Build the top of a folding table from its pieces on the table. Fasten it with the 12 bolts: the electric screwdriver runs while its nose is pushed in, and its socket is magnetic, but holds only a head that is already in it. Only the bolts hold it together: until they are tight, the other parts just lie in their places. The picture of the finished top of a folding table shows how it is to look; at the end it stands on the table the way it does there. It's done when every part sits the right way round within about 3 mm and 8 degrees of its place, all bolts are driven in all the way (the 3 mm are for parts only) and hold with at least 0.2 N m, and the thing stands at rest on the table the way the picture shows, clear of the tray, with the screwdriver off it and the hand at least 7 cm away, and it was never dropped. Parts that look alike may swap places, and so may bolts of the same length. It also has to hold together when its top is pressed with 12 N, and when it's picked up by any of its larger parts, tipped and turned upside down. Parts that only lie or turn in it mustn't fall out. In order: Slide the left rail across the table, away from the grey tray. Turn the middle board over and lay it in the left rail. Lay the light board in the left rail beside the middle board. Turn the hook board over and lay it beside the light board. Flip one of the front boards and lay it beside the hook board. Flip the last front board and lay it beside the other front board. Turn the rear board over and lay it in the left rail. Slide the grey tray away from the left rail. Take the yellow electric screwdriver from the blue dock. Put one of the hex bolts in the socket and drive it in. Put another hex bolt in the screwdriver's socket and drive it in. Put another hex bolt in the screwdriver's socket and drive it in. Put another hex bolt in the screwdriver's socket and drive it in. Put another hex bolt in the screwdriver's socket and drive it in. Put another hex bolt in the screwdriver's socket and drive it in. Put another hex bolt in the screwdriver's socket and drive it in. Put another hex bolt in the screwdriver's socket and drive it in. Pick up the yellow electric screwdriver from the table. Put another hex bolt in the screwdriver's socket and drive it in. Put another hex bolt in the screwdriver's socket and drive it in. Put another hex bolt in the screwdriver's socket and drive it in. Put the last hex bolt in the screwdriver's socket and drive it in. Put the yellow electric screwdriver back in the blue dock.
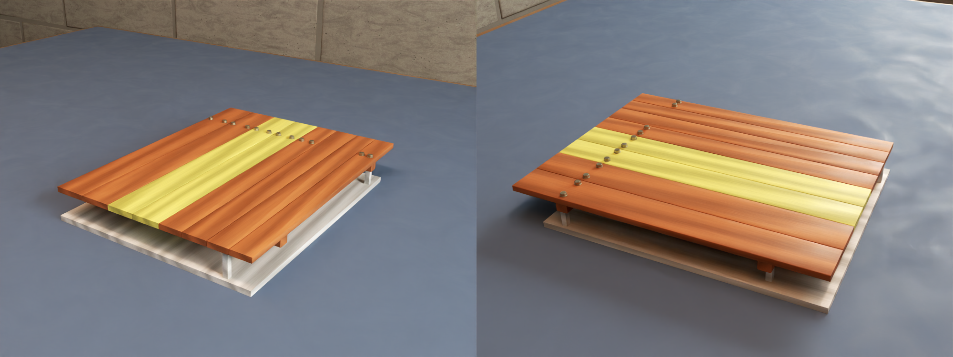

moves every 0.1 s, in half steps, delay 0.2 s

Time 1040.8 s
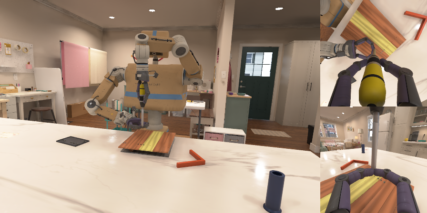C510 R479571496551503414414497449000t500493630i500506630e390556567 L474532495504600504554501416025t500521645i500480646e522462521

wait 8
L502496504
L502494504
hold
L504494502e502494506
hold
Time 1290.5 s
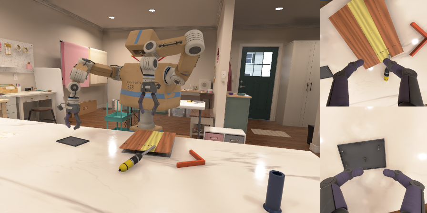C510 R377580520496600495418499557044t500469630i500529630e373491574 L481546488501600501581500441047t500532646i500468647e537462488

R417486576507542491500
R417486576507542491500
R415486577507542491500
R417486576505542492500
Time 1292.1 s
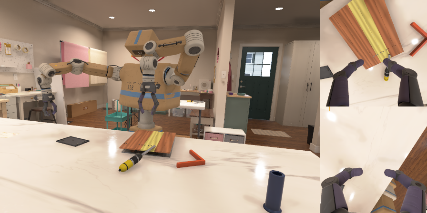C510 R323573563516599501496499600046t500468630i500531630e351490601 L481546488502600501581499441047t500532646i500468647e537462488

hold
B500502504
B498508516
B495516533
B492524548
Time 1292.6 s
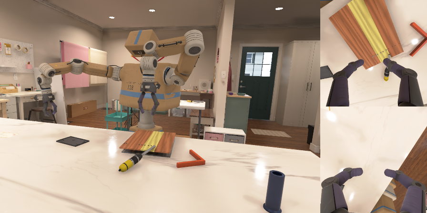C510 R324573563516599501496499600046t500468630i500531630e351490600 L482546488502600501581499442047t500532646i500468647e537462488

B491529559
B490531563
B490531563
B492527554
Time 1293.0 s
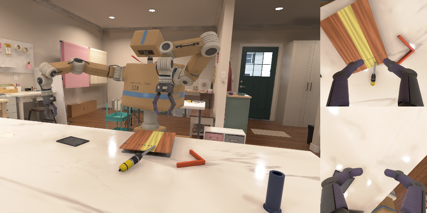C510 R339572540515599503483499598046t500468630i500531630e361490581 L505546487501600501588499453047t500532646i500468647e561463494

B494520540
B496511522
B499507513
B500510520
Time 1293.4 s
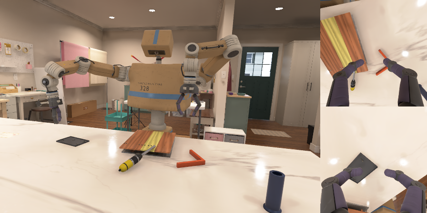C510 R361572516514599506467499595046t500468630i500531630e376490560 L534546489501600501594500467047t500532646i500468647e586462505

B500518535
B500527550
B500532560
B500533563
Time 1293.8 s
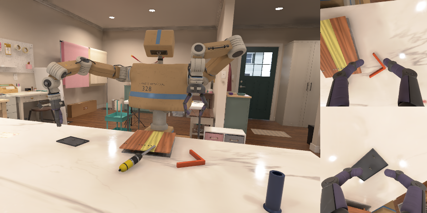C510 R370573505515599507461499592046t500468630i500531630e383490550 L544545491502600501596499474047t500532646i500468647e597462510

B500531560
B500526551
B500518536
B501510520
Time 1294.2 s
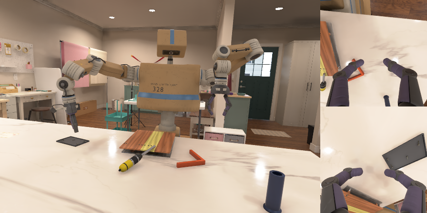C510 R402573480512599509445499583046t500468630i500531630e406490526 L576546497501600502600500492047t500532646i500468647e623462526

B502507513
B504511522
B506519538
B508526552
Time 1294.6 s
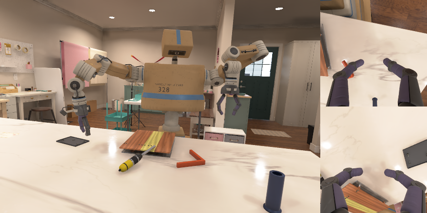C510 R415572471511599510439499579046t500468630i500531630e417490517 L588546501500600502600500499047t500532646i500468647e633462533

L510500501498500502500 B509530561
B509531563
B509529559
B508524548
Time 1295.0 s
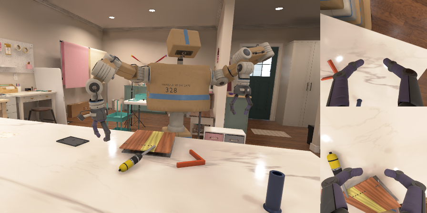C510 R445573453510599512428499569046t500468630i500531630e438490499 L611546508500600501599500514047t500532646i500468647e651463547

B506517533
B502507515
hold
hold
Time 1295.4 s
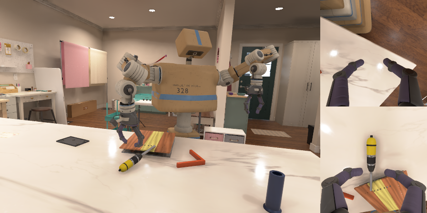C510 R475572441508599513419499558046t500468630i500531630e462490485 L632546519500600501596500528047t500532646i500468647e665462563

hold
hold
hold
hold
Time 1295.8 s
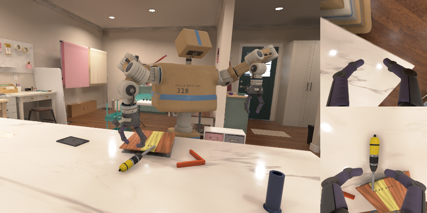C510 R476573441508599513418499558046t500468630i500531630e463490485 L631545519500600501596500528047t500532646i500468647e666462564

hold
hold
hold
hold
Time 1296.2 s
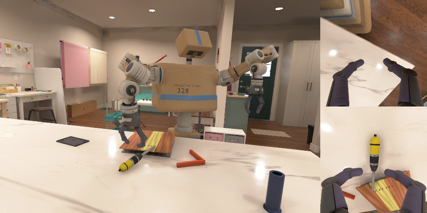C510 R476573441508599513418499558046t500468630i500531630e463490485 L632546519500600501596500528047t500532646i500468647e666462564

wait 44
R500500504
R498508504
R498518504
R496532502500500498500
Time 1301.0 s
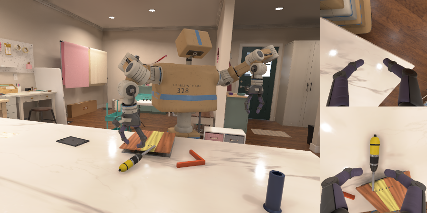C510 R476573440508599513418499558046t500468630i500531630e463491485 L632546519500600501596500528047t500532646i500468647e665462564

R496542502502500498500
R496546504502500498500
R498542504
R500534506
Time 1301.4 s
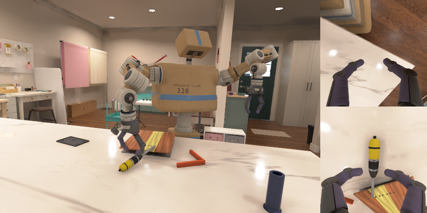C510 R475581440509599514418499558046t500468630i500531630e464495484 L632546519500600501596500528047t500532646i500468647e665462564

R503528508
R502522506
R502518506
R502512506
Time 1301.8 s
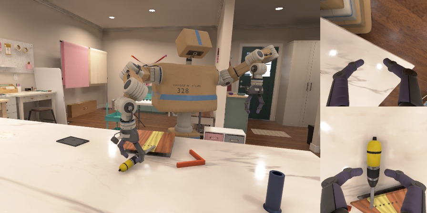C510 R475589441510598515418499558046t500468630i500531630e464501484 L632546519500600501596500528047t500532646i500468647e666462564

R500508506
R500502506
hold
hold
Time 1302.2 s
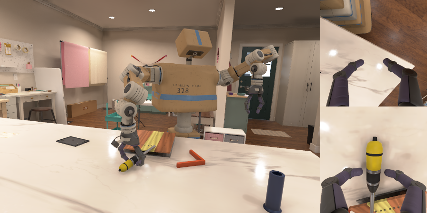C510 R475592441510598515418500558046t500468630i500531630e465503484 L632546519500600501596500528047t500532646i500468647e666462564

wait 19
Rt500503500i500495500
hold
Rt500507500
Ri500495500
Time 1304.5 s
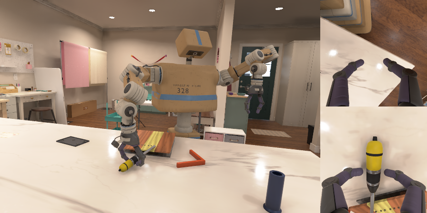C510 R475592441510598514418500558043t500470630i500529630e464503484 L632546519500600501596500528047t500532646i500468647e665462564

Ri500495500
Rt500502500
Rt500502500i500496500
Rt500502500i500500501
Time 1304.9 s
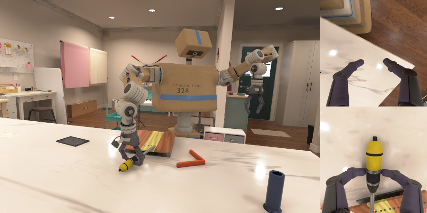C510 R475592441510598514418500558031t500476630i500523630e464503484 L632546519500600501596500528047t500532646i500468647e665462564

Rt500501499i500495498
Rt500506497i500487494
Rt500511494i500479489
Rt500512493
Rt500515493i500480490
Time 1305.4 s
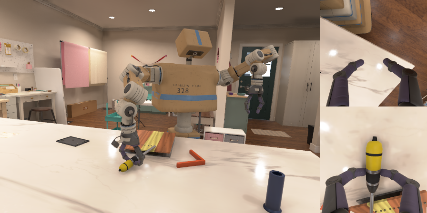C510 R475592441510598514418500558027t500477630i500520629e464503484 L632546519500600501596500528047t500532646i500468647e665462564

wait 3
Ri500479489
hold
hold
R500492506
R500488506
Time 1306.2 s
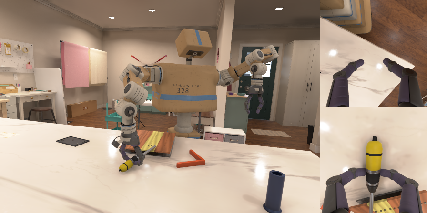C510 R475592441510598514418500558025t500478630i500519630e464503484 L632546519500600501596500528047t500532646i500468647e665462564

R500480504
R500470504
R500462504
R500454506
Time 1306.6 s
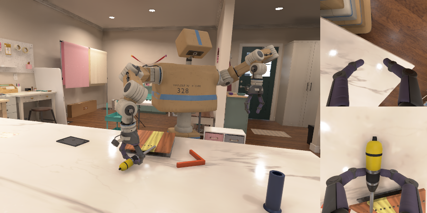C510 R475590441510599514418500558025t500478630i500519630e464502484 L631546519500600501596500528047t500532646i500468647e665462564

R500448506
R500444504
R500446504
R500446506
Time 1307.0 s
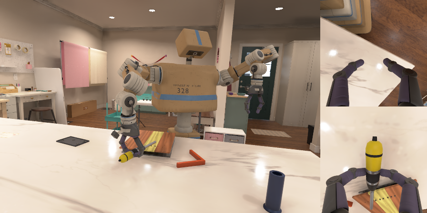C510 R475582441510599514418500558025t500478630i500519630e462496484 L631546519500600501596500528047t500532646i500468647e665462564

R502446506
R500446506
R500448506t500514492e514470503
R500456506
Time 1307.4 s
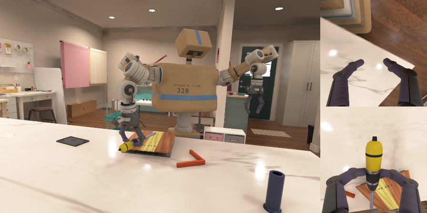C510 R475571441510599514418500558025t500478630i500519630e463489485 L631546519500600501596500528047t500532646i500468647e665462564

R501464508
R501474508
R500486506e508492499
hold
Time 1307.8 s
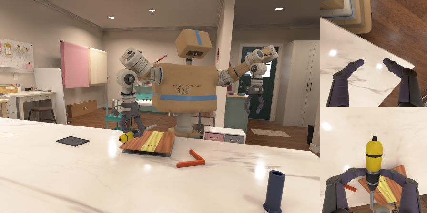C510 R475562441510599514418500558025t500478630i500519630e464483486 L632546519500600501596500528047t500532646i500468647e665463564

hold
hold
hold
hold
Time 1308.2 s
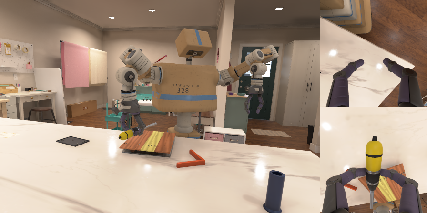C510 R475561441510599514418500558025t500478630i500519630e464482486 L631546519500600501596500528047t500532646i500468647e666462564

hold
hold
hold
hold
hold
hold
Ri500480489
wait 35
Ri500480490
hold
hold
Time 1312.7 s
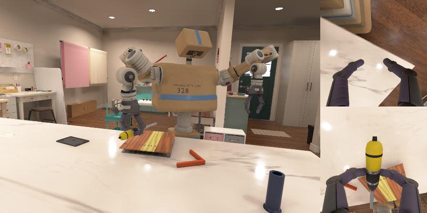C510 R475561441510599514418500558025t500478630i500519630e464482486 L632546519500600501596500528047t500532646i500468647e666462564

Ri500479488
R500490506e506494500 L500492502e505510492
R500476506e506478502 L500478502e511514485
R502458504e506460502 L500462504e513506483
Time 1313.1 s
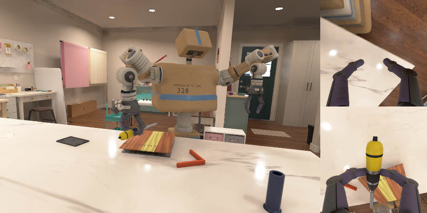C510 R475561441510599514418500558025t500478629i500520631e464482486 L632546519500600501596500528047t500532646i500468647e666462564

R502448506e508450501 L500450504e509484485
R500440506e510446499 L500442504e501460490
R500436504500500498500e512448497 L498440502e497446492
R500440504e514452495 L498442502e497442492
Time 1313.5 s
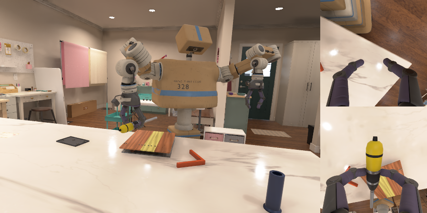C510 R475552441510599514418500558025t500478629i500520631e464474488 L632537519500600501596500528047t500532646i500468647e668462562

R500450504e514458493 L500450502e499448492
R500460504e514464493 L500460502e503458492
R500476506e512480493 L500478504
hold
